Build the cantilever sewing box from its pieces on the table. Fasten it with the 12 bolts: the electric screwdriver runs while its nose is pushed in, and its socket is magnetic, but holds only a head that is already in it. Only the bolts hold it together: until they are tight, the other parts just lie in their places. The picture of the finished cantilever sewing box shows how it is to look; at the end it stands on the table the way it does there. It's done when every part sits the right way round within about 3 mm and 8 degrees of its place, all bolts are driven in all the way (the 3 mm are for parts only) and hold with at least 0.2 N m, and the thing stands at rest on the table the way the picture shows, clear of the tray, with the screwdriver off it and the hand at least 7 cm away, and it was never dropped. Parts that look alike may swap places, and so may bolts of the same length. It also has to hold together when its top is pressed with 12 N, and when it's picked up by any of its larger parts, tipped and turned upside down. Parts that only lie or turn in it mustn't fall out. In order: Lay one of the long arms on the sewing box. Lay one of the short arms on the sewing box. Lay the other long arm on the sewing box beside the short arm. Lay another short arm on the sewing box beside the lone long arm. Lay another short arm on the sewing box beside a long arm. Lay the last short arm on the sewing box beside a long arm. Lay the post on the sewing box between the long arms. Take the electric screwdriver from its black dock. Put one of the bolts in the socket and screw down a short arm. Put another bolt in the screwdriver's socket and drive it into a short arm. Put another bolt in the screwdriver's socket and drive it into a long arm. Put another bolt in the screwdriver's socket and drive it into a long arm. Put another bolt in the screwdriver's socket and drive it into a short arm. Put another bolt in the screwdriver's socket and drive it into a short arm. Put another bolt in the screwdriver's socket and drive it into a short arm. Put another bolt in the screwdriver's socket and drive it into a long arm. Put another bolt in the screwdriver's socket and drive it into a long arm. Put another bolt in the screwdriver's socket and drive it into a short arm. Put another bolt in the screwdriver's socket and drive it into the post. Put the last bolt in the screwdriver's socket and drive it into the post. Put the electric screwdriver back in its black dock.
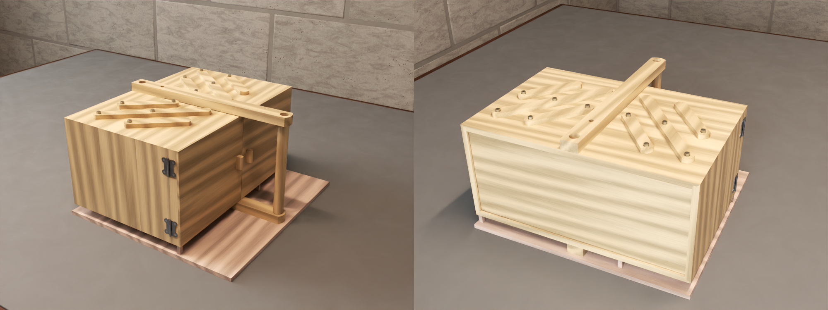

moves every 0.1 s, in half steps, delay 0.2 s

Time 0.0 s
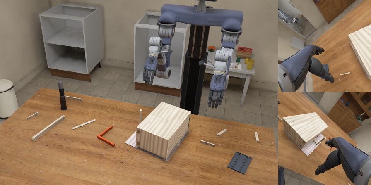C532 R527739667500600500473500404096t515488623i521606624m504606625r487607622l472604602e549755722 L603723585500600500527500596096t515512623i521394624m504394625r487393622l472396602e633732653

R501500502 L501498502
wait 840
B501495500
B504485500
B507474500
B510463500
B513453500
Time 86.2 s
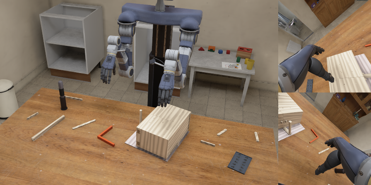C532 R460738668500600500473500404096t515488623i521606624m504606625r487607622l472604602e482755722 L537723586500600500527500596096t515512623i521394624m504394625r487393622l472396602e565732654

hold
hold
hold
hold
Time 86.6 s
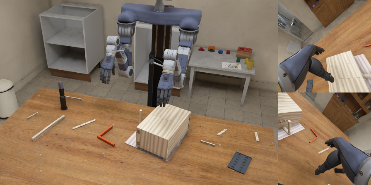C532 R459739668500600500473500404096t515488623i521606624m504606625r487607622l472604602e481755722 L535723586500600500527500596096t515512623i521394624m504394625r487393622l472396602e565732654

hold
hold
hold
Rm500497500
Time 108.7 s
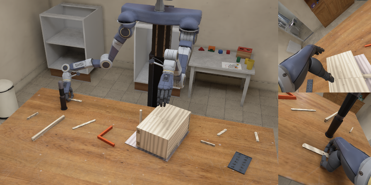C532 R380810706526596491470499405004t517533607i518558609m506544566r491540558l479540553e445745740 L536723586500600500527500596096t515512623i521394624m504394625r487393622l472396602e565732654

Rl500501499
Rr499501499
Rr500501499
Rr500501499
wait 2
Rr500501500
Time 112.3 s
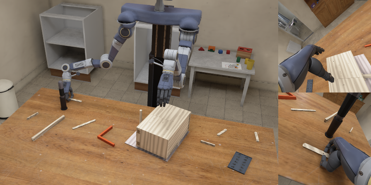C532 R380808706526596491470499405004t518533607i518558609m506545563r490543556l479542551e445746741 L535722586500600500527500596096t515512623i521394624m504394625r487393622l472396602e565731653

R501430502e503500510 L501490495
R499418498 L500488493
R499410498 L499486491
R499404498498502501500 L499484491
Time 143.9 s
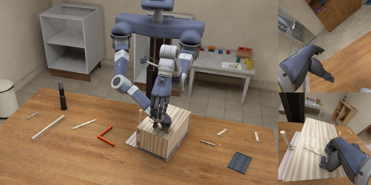C532 R534768582484596522579499562012t517528607i517566608m507544574r490540566l479540560e480716612 L523683508500600500528500596096t515512623i521394624m504394625r487393622l472396602e552690579

R498504504
hold
R499500503
hold
hold
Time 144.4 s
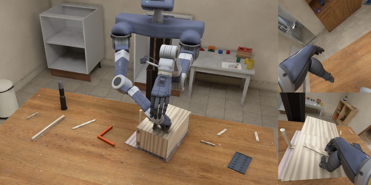C532 R534770582484596522578499562012t517528606i517566608m507544574r490540566l479540560e481716612 L523683508500600500528500596096t515512623i521394624m504394625r487393622l472396602e552690579

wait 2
Rt499499500
hold
Rt500505500i501495500
Rt500505500
Ri500495500
Ri500495500
R499490503i500495500
Rt500498500i500499499
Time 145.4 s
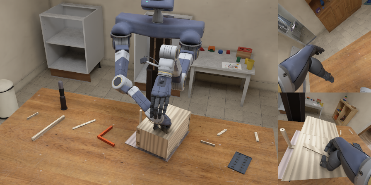C532 R534770582484596522578499562006t518532606i518561608m507544574r490540566l479540560e481716612 L523683508500600500528500596096t515512623i521394624m504394625r487393622l472396602e552690579

R499504503t501502498i501497497m500500499r500500498l500500498
Rt501507496i501494495m500500497r500500497
Rt501511496i502490496r500500497l500500497
Rt500509496m500500497r500500497
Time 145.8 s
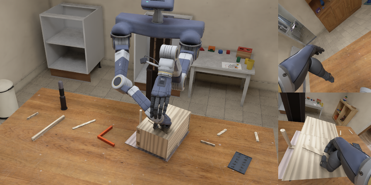C532 R534769582484596522578499562004t518532606i518559607m507544573r490540565l479540559e481716612 L523683508500600500528500596096t515512623i521394624m504394625r487393622l472396602e552690579

Ri502489495m500500497r500500497l500500498
Rm500500497r500500497l500500498
Rt500510495m500500497r500500497l500501498
R498500504m500500497r500501497l500501498
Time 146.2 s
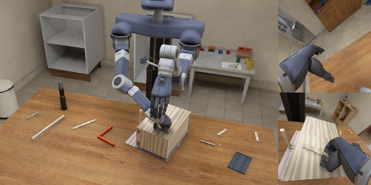C532 R534769582484596522578499562004t518533606i519559608m507544569r490540561l479540556e481716612 L523683508500600500528500596096t515512623i521394624m504394625r487393622l472396602e552690579

R498498504m500500497l500501498
R498494504500504500500m500500497r500501498l500501498
R498490504500508500500r500501498l500501498
R498490504500516500500m500501498
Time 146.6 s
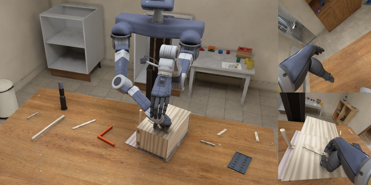C532 R534769582484596522578499562004t518533607i518559608m507544566r490541558l479541553e481716612 L523683508500600500528500596096t515512623i521394624m504394625r487393622l472396602e552690579

R498492504500522500500r500501499e472510504
R498494504500526500500r499501499l500500499
R499494503500528500500
R499496503500528500500
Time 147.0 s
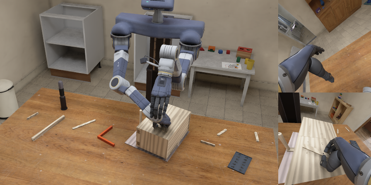C532 R534767582487596524586499551004t518533607i518559608m507545563r490542556l478542552e474720614 L523683508500600500528500596096t515512623i521394624m504394625r487393622l472396602e552690579

R498496504500522500500
R499498503500514500500
R499498503500508500500
hold
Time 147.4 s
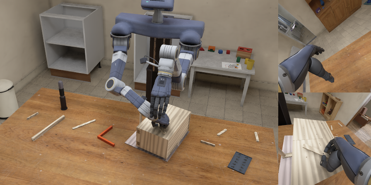C532 R534767582491596526594499535004t518533607i518559608m507545563r489543556l478542551e470723617 L523683508500600500528500596096t515512623i521394624m504394625r487393622l472396602e552690579

hold
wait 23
Rt500510495
hold
hold
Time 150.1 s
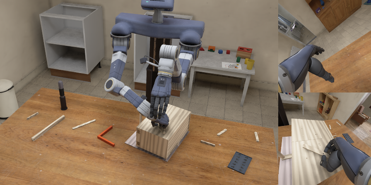C532 R534766582492596527595499532004t518533607i518558608m507545563r489543556l478542551e469724617 L523683508500600500528500596096t515512623i521394624m504394625r487393622l472396602e552690579

hold
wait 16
R501500502
R504504502501502502500
R505508504504502502500
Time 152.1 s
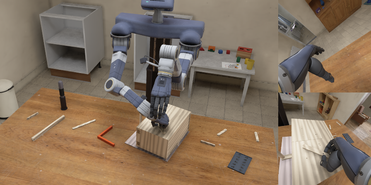C532 R534767582492596527595499532004t518533607i518558608m507545563r489543556l478542551e470724617 L523683508500600500528500596096t515512623i521394624m504394625r487393622l472396602e552690579

R503508505
R502504503
R499504503
R499504503
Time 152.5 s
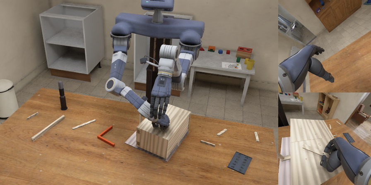C532 R535768582491595529595500531004t518533607i518558608m507545563r489543556l478542551e471724617 L523683508500600500528500596096t515512623i521394624m504394625r487393622l472396602e552690579

hold
R499502503
R499502503
hold
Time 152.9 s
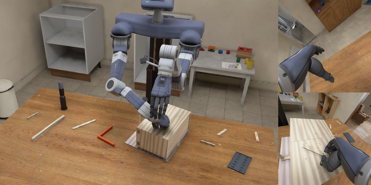C532 R535769582491595529595500531004t518533607i518558608m507545563r489543556l478542551e471724617 L523683508500600500528500596096t515512623i521394624m504394625r487393622l472396602e552690579

R499502503
hold
Rt499509495
hold
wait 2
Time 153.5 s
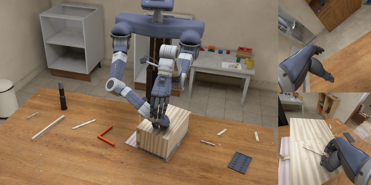C532 R535769582491595529595500531004t518533607i518559608m507545563r489543556l478542551e471724617 L523683508500600500528500596096t515512623i521394624m504394625r487393622l472396602e552690579

hold
hold
hold
hold
hold
Ri502489494
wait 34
Rt499505497i501494497
Rt501500500i500499500
Rt500498500i500501500
Rt500497500i500503500
Rt500495502i500505500
Rt499495500i499506500m500499503r500499502l500499501
Rt499498500m500499507r500498506l501497503
Rt499499499m500498507r500499504l501498505
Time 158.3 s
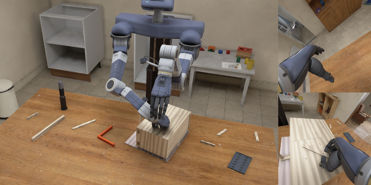C532 R535769582491595529595500531011t518528607i518564608m507545564r490542556l478541551e471724617 L523683508500600500528500596096t515512623i521394624m504394625r487393622l472396602e552690579

Rm500500506r500500503
Rm500500504r500499505l500500502
R499496503m500501503l500500502
R499492503
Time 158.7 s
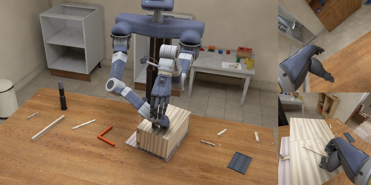C532 R535769582491595529595500531012t517528606i517566608m507543572r490541562l479539556e471724617 L523683508500600500528500596096t515512623i521394624m504394625r487393622l472396602e552690579

R499480503m500500501r500500502l500500502
R499462503
R499454503l500500502
R501456502
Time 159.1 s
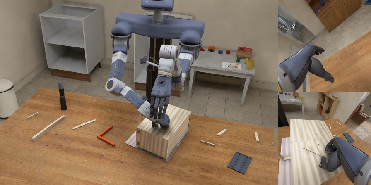C532 R535765582491595529595500531012t517528606i517566608m507544574r490540566l478539558e470723617 L523683508500600500528500596096t515512623i521394624m504394625r487393622l472396602e552690579

R501468502
R499484503
R499496503503500501500
hold
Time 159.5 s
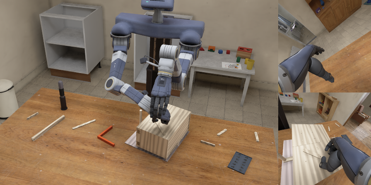C532 R535758582491595528595500531012t517528606i517566608m507543574r490540566l478539559e470721615 L523683508500600500528500596096t515512623i521394624m504394625r487393622l472396602e552690579

R500500504500500500500
hold
hold
hold
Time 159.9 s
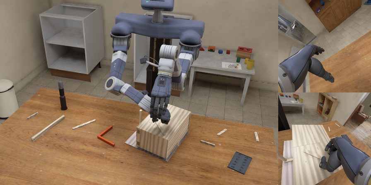C532 R535758582491595529595500531012t517528606i517566608m507543574r490540566l478539559e470721615 L523683508500600500528500596096t515512623i521394624m504394625r487393622l472396602e552690579

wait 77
R497498499502504499500
R495500499502510496500
R489500497506520494500
R484498493509528492500e473512513
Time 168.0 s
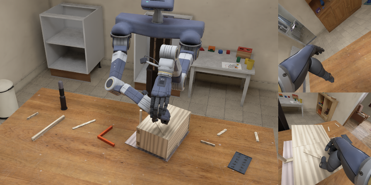C532 R535758582492595530596499529012t517528606i517566608m507543574r490540566l478539559e470721615 L523683508500600500528500596096t515512623i521394624m504394625r487393622l472396602e552690579

R479498487515538489500
R472498484520546486500
R468494481520550483500
R467492480520552483500
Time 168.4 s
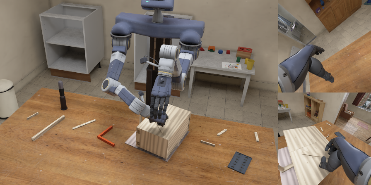C532 R532758580507592539600491504012t517528606i517566608m507543574r490540566l478539559e465725619 L523683508500600500528500596096t515512623i521394624m504394625r487393622l472396602e552690579

R466488478519550482500
R464486477521546481500
R461484476523546480500
R458480476522546478500
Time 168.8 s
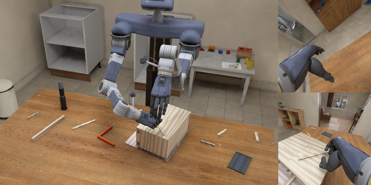C532 R525755574536582545591480464012t517528606i517566608m507543574r490540566l478539559e458733628 L523683508500600500528500596096t515512623i521394624m504394625r487393622l472396602e552690579

R455476475522544478500
R451476475522544478500
R446474476521544476500e487520538
R442472476521544472500
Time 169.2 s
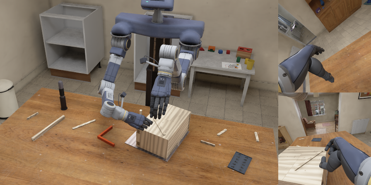C532 R517750568564565541569476431012t517528606i517566608m507543574r490540566l478539559e455739637 L523683508500600500528500596096t515512623i521394624m504394625r487393622l472396602e552690579

R438470476520542470500
R432470479520542470500
R429470481520540470500
R425472483519540468500
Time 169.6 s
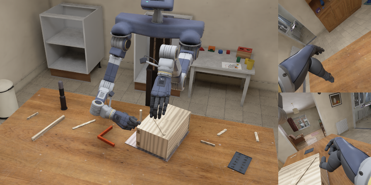C532 R504743561587544524536478410012t517528606i517566608m507543574r490540566l478539559e454744646 L523683508500600500528500596096t515512623i521394624m504394625r487393622l472396602e552690579

R421470488518538467500
R419470492515536466500
R418472494513536467500
R422472497511532468500
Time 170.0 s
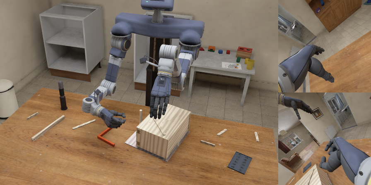C532 R484734556599515497498488401012t517528606i517566608m507543574r490540566l478539559e456749656 L523683508500600500528500596096t515512623i521394624m504394625r487393622l472396602e552690579

R436478500509526472500
R450484501506520478500
R467488503504514486500
R480490502502508492500
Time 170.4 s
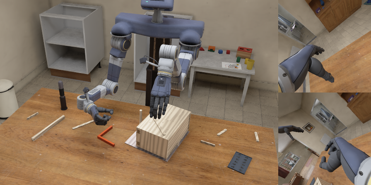C532 R469729555597495476476498403012t517528606i517566608m507543574r490540566l478539559e459751661 L523683508500600500528500596096t515512623i521394624m504394625r487393622l472396602e552690579

R492496502
hold
hold
hold
